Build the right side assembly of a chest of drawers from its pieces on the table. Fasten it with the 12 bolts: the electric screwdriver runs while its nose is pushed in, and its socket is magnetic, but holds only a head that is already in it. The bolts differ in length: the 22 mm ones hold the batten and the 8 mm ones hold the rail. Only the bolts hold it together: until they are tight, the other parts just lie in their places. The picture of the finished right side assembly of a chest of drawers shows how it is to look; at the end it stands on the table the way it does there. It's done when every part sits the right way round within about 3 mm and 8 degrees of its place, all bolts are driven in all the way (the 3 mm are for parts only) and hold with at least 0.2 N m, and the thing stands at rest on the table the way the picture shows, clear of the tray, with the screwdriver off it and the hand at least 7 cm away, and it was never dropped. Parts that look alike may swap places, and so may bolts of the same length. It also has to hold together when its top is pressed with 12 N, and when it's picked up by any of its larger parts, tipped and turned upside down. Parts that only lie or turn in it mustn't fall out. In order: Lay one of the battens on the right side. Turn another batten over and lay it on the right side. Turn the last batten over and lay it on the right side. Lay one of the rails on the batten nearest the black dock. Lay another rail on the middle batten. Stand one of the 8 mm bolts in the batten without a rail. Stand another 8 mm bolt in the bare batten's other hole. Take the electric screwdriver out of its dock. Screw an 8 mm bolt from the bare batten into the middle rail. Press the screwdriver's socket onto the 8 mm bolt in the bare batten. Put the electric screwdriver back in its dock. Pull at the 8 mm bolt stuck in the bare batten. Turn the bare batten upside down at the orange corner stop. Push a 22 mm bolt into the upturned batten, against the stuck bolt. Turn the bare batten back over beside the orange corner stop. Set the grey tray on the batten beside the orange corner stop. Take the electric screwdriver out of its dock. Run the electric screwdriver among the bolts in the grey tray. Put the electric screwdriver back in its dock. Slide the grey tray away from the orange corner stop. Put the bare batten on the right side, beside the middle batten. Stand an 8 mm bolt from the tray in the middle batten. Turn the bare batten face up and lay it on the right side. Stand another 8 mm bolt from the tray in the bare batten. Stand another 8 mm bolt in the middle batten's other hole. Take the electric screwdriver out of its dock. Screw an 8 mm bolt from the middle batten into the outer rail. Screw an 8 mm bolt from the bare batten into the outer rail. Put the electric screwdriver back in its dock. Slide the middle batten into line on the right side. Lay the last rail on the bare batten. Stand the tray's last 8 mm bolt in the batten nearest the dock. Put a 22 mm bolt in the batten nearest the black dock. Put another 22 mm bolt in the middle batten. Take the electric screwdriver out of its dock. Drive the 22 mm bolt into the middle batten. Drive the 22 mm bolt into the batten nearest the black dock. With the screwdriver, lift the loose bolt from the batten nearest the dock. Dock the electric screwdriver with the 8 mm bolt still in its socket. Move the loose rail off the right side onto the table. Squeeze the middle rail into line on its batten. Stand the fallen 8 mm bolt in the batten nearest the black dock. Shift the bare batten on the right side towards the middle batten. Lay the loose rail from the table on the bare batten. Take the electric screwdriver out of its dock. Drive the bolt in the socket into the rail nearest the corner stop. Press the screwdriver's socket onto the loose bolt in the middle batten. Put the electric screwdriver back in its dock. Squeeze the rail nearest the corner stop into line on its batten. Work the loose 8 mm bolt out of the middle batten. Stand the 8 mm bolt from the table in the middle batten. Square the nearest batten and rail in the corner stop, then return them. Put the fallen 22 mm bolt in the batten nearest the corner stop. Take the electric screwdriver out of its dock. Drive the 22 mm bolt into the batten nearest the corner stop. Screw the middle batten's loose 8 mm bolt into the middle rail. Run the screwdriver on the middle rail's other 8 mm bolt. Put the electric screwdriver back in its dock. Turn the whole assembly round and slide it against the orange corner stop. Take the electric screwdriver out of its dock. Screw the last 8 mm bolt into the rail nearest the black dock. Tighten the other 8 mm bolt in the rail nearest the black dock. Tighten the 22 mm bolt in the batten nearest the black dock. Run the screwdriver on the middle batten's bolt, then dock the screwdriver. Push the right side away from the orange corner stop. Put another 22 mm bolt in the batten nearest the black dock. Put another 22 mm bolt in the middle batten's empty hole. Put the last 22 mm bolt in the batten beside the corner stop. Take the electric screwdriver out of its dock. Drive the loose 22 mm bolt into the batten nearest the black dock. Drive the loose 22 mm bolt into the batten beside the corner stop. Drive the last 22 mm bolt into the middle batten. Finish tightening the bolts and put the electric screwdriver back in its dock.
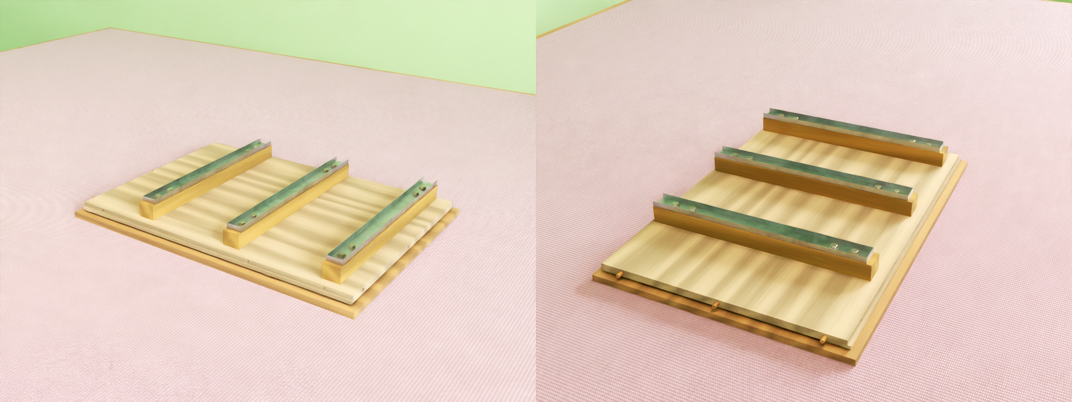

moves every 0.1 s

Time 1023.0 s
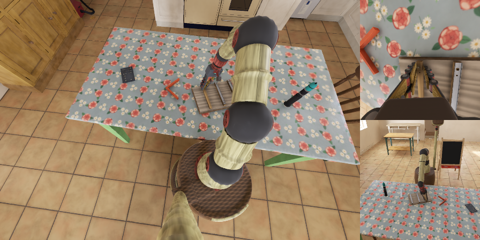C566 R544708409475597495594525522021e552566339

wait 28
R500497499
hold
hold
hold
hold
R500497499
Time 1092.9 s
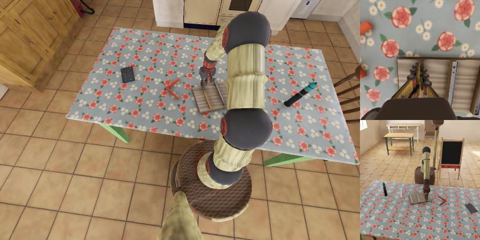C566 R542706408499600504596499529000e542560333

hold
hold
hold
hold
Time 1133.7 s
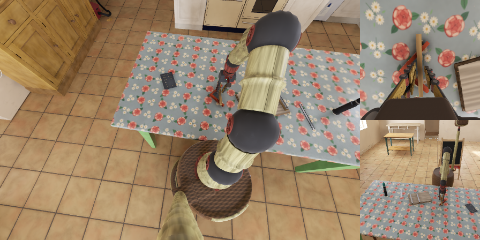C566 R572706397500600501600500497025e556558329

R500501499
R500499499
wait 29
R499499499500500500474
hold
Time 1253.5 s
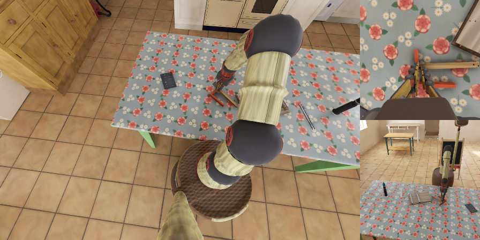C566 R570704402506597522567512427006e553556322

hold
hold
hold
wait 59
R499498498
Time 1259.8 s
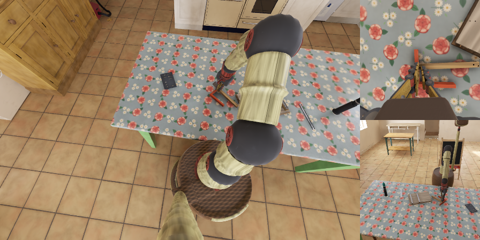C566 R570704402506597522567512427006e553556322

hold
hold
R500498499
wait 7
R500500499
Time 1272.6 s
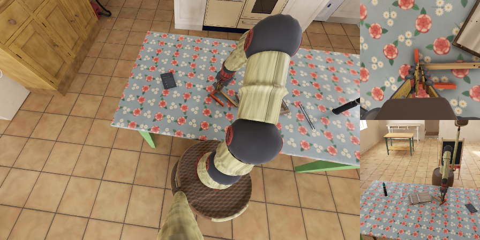C566 R570705403506597522568512428006e553556323

R500502498500503500500
R500502499499503500500
R500502498499500500500
R501502498500497500500
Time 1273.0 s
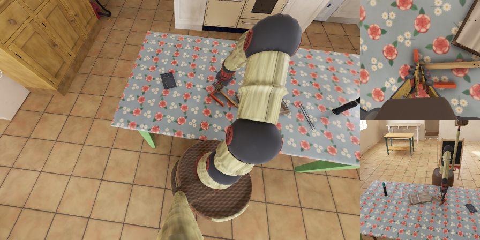C566 R570705402506597522567512427006e553556323

R500502498
hold
R499502498500502500500
R499502499500504500500
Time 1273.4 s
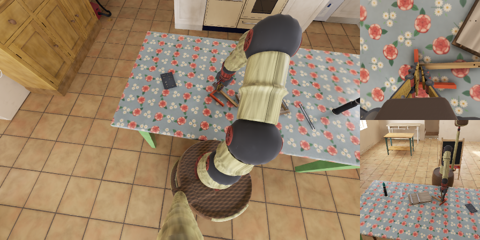C566 R570705403507597523567512427006e553556323

R500502499499502500500
R500502499499498500500
R499502499500496500500
R500502499
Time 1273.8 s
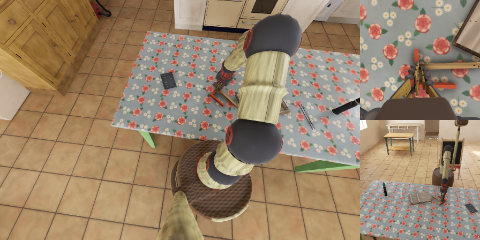C566 R570705403507597522568512428006e553556323

R500501499500501501500
R500501499500504501500
R501502499
R501502499500499499500
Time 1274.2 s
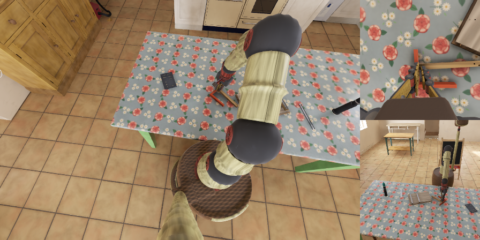C566 R570705403507597522566512426006e553556323

R500502499500496499500
R500502498
R501502498500500500500
R500502497500503501500
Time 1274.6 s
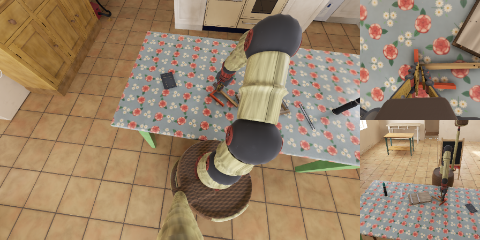C566 R570705403507597523568512427006e553556323

R499501497499503501500
R499502498499500500500
R499502498500497500500
R498502497500497500500
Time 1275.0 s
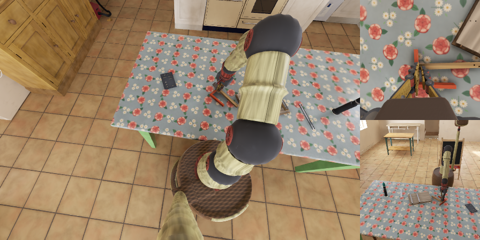C566 R570705402506597523568513428006e553556323

R497502498500500500500
R498502499499503500500
R498502499499503501500
R498501499499500501500
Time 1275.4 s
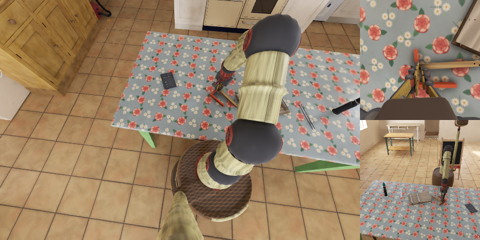C566 R570705403507597522566512426006e552556323

R499502499500497500500
R499502499500496500500
R500502499
R500502498500502501500
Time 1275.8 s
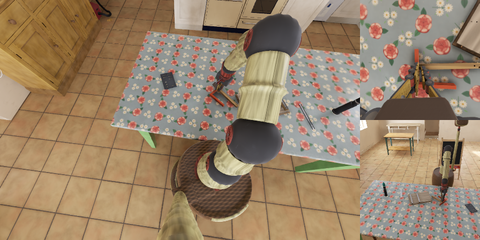C566 R570705403506597522568512428006e553556323

R500502498500504501500
hold
R501502498499498500500
R500502497500496499500
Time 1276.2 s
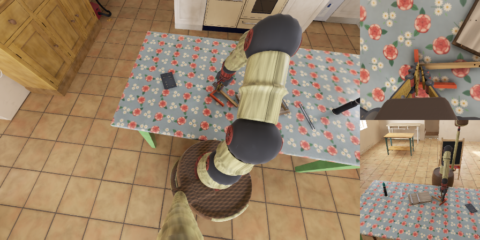C566 R570705403506597522568512427006e553556323

hold
R500501498500501500500
R500502498499504501500
hold
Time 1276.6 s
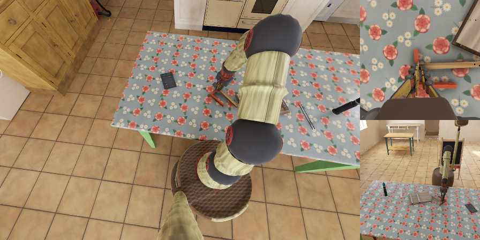C566 R570705403507597523566513426006e553556323

R500502498499499500500
R499502498499497500500
R500502498500497500500
R499502498500500500500
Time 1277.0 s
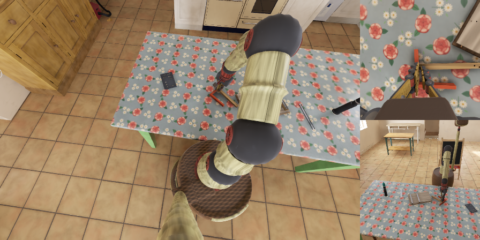C566 R570705403506597523568513428006e553556323

R499502498499503500500
R499502498499503500500
R499502498500500500500
R500502499500497500500
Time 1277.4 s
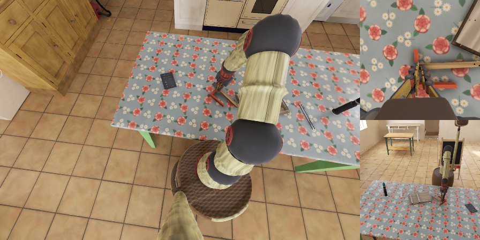C566 R570705403507597523567512427006e553556323

R500502498500497500500
R499502498
hold
hold
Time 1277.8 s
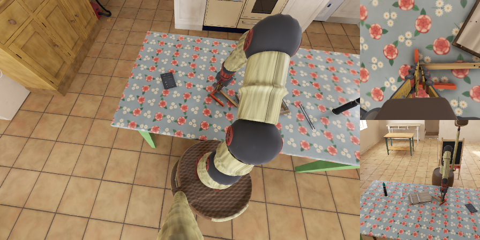C566 R570705403507597523568512428006e553556323

hold
hold
Re501500508
hold
hold
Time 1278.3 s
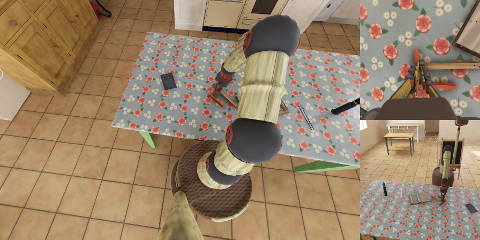C566 R570707403507597523568512428006e553557324

hold
hold
hold
hold
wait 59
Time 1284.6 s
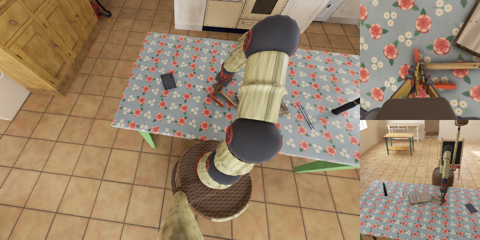C566 R570707403507597523568512428006e553557324

R499502498499501501500
R499503498
R499504498
hold
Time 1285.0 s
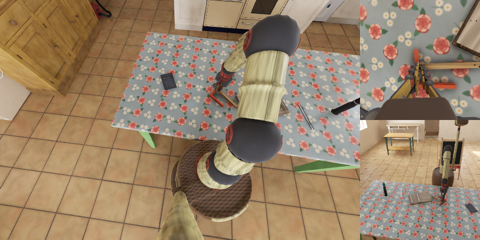C566 R570707403506597523567513427006e553557324

R499505498
hold
hold
hold
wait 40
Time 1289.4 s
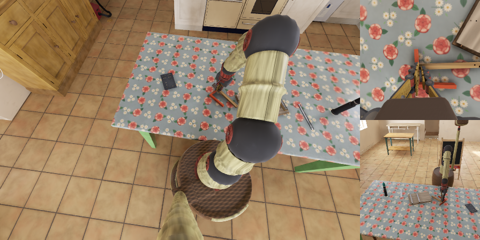C566 R570707403507597523567512427006e553557325

R499507498
R499508498
R499509498
hold
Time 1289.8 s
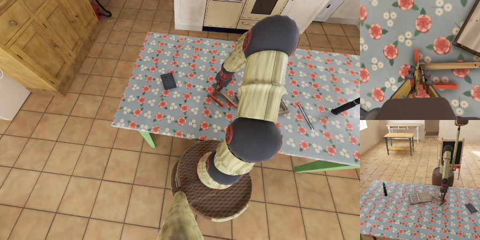C566 R570707403507597523567513427006e553557325

R500509498
R500509498
hold
hold
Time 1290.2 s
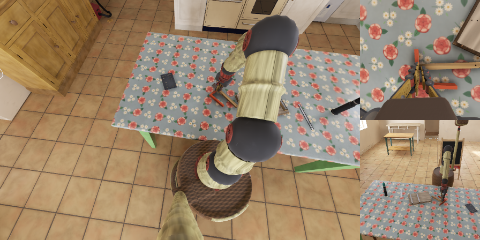C566 R570707404507597523567513427005e553557326

R499510498
hold
hold
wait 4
R500509498
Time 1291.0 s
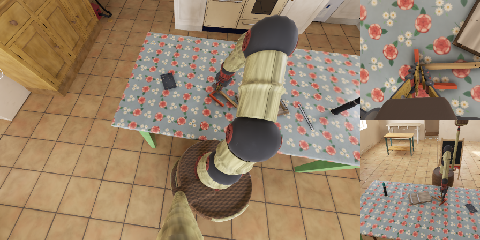C566 R570707404507597523567512427005e553558326

hold
hold
hold
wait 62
R500505497
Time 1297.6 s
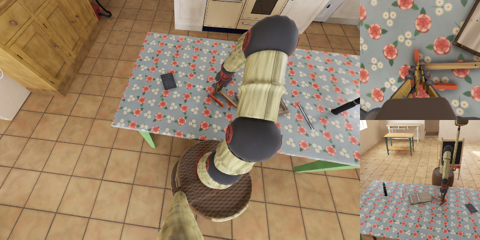C566 R570707404507597523567512427005e553557326

R500502497
R500501497
R500500497
R500499497
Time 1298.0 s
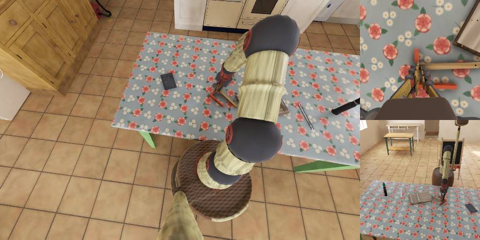C566 R570707402506597522567512427006e553557324

hold
hold
hold
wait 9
R500498499500501500514
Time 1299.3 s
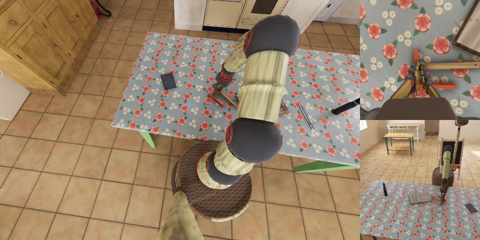C566 R570707402506597522567512427006e553557324

R500498499500501500505
hold
hold
R499499499
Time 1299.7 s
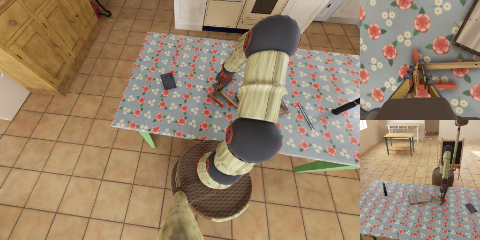C566 R570707402506597522567512427011e553557324

hold
hold
hold
R499498499
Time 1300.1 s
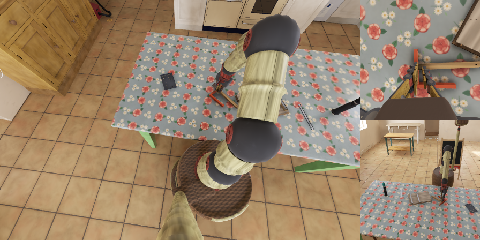C566 R570707402506597522567512427011e553557324

R499497499
R500496499
R500494499
R500493498
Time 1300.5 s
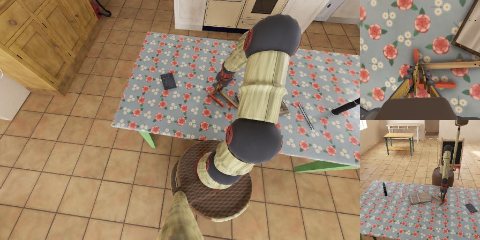C566 R570706402506597522567512427011e553556323

R500494498499499501500
R500495499497499502500
R501496500496500503500
R501496500496500503500
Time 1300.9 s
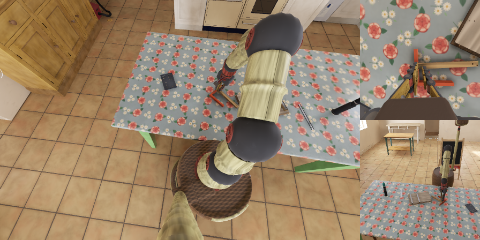C566 R570705402503598518567511427011e554556324

R501497500496499504500
R500497500495499504500
R500497499495499504500
R500497500496499504500
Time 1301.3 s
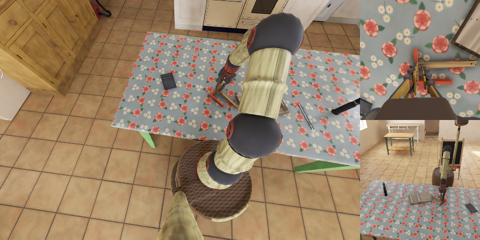C566 R571704402497599511567510427011e556557326

R500498500497500503500
R500499499498500502500
R500499499498500501500
R500499499
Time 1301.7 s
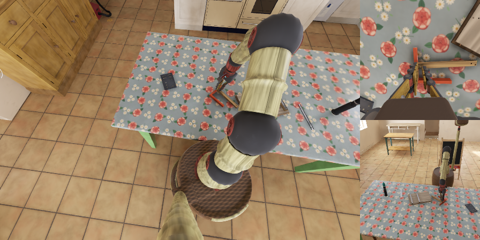C566 R571704402495600507567509427011e557558328

hold
hold
R499498499
hold
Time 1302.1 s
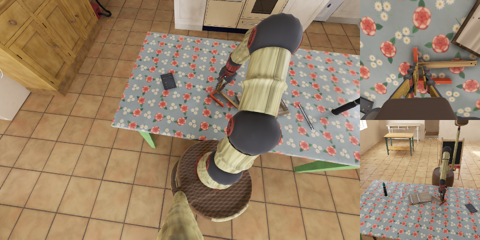C566 R571704402495600507567509427011e557559328

hold
hold
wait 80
R499498498
hold
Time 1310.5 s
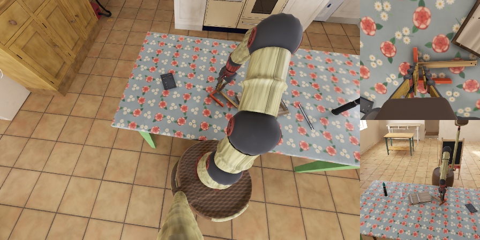C566 R571704402495600507567509427011e557559328

R499498497
R500499497
hold
R500499498
R500498498
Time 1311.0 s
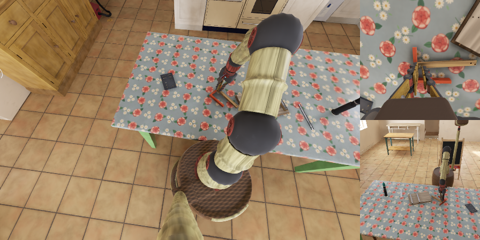C566 R571705402495600507567509427011e557558328

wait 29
R500498499500500500489
hold
hold
hold
hold
hold
hold
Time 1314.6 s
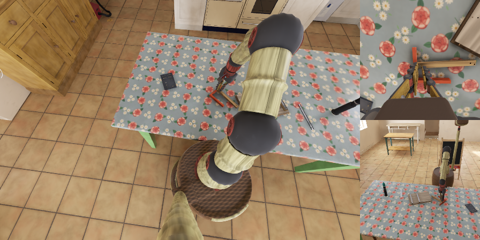C566 R571704402495600507567509427009e557558328

hold
hold
hold
hold
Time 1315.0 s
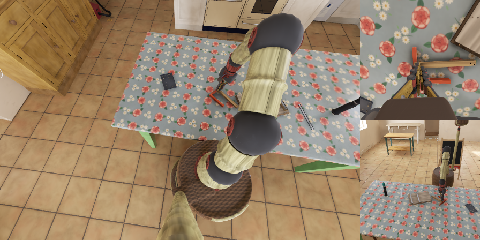C566 R571704402495600507567509427000e557558328

hold
hold
hold
hold
R500498498
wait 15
R499499499
